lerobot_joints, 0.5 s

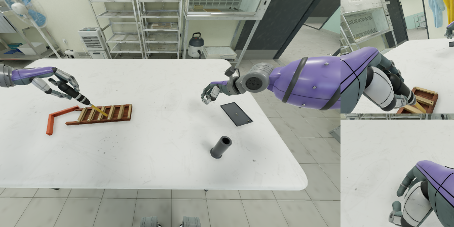R joints 126 57 -110 103 84 -33 67, 565 -146 871, -13 57 -81, 98 -6 -20, 4, tips 18 33 106, 18 61 108, 7 44 74, -10 40 66. L joints 60 53 8 78 100 -88 -34, 526 375 955, 5 -48 -88, -77 54 -34, 22, tips 15 -25 125, 24 -62 125, 6 -61 126, -10 -43 56. Torso joints 359. Base. Head 0 50. Camera 184 0 1233, 64 0 -77, 0 -100 0
{"right_j1.pos": 125.7, "right_j2.pos": 57.1, "right_j3.pos": -110.4, "right_j4.pos": 102.6, "right_j5.pos": 83.7, "right_j6.pos": -33.1, "right_j7.pos": 66.7, "right_grip.pos": 5, "right_thumb_x.pos": 17.6, "right_thumb_y.pos": 32.8, "right_thumb_z.pos": 106.5, "right_index_x.pos": 18.1, "right_index_y.pos": 60.8, "right_index_z.pos": 107.7, "right_middle_x.pos": 6.6, "right_middle_y.pos": 43.5, "right_middle_z.pos": 74.5, "right_ring_x.pos": -9.8, "right_ring_y.pos": 40.4, "right_ring_z.pos": 66.0, "left_j1.pos": 60.5, "left_j2.pos": 52.7, "left_j3.pos": 7.5, "left_j4.pos": 78.2, "left_j5.pos": 99.7, "left_j6.pos": -87.7, "left_j7.pos": -34.3, "left_grip.pos": 23, "left_thumb_x.pos": 15.2, "left_thumb_y.pos": -24.7, "left_thumb_z.pos": 124.5, "left_index_x.pos": 23.7, "left_index_y.pos": -62.3, "left_index_z.pos": 125.1, "left_middle_x.pos": 6.4, "left_middle_y.pos": -61.2, "left_middle_z.pos": 125.8, "left_ring_x.pos": -9.8, "left_ring_y.pos": -43.1, "left_ring_z.pos": 55.6, "t1.pos": 358.6, "forward.pos": 0.0, "left.pos": 0.0, "turn_left.pos": 0.0, "pan.pos": 0.0, "tilt.pos": 50.0}

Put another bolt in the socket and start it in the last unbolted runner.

{"right_j1.pos": 130.4, "right_j2.pos": 62.7, "right_j3.pos": -116.7, "right_j4.pos": 105.7, "right_j5.pos": 64.0, "right_j6.pos": -46.2, "right_j7.pos": 88.9, "right_grip.pos": 5, "right_thumb_x.pos": 17.6, "right_thumb_y.pos": 32.9, "right_thumb_z.pos": 105.8, "right_index_x.pos": 18.1, "right_index_y.pos": 60.9, "right_index_z.pos": 107.8, "right_middle_x.pos": 6.5, "right_middle_y.pos": 43.7, "right_middle_z.pos": 74.5, "right_ring_x.pos": -9.8, "right_ring_y.pos": 40.4, "right_ring_z.pos": 65.9, "left_j1.pos": 60.2, "left_j2.pos": 53.1, "left_j3.pos": 6.9, "left_j4.pos": 77.9, "left_j5.pos": 100.1, "left_j6.pos": -87.1, "left_j7.pos": -34.7, "left_grip.pos": 7, "left_thumb_x.pos": 16.2, "left_thumb_y.pos": -47.5, "left_thumb_z.pos": 118.3, "left_index_x.pos": 22.0, "left_index_y.pos": -54.1, "left_index_z.pos": 122.7, "left_middle_x.pos": 5.7, "left_middle_y.pos": -49.9, "left_middle_z.pos": 120.4, "left_ring_x.pos": -9.8, "left_ring_y.pos": -43.1, "left_ring_z.pos": 55.7, "t1.pos": 360.9, "forward.pos": 0.0, "left.pos": 0.1, "turn_left.pos": 0.0, "pan.pos": 0.0, "tilt.pos": 50.0}
